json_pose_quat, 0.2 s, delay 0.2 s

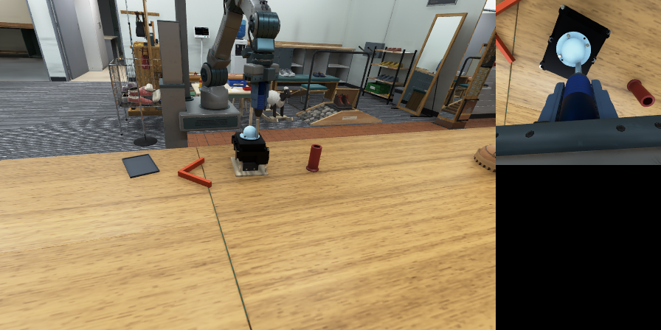R 107 -548 244, 0 -1 -100, 91 41 0, 33. Base. Camera -184 -1333 458, 28 84 -47, 95 -29 6
{"arm": {"position": [0.107, -0.548, 0.244], "rotation": [0.002, 0.544, 0.839, -0.003], "gripper": 0.033}, "base": [0.000, 0.000, 0.000]}

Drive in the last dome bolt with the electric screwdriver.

{"arm": {"position": [0.108, -0.549, 0.250], "rotation": [0.001, 0.544, 0.839, -0.002], "gripper": 0.000}}
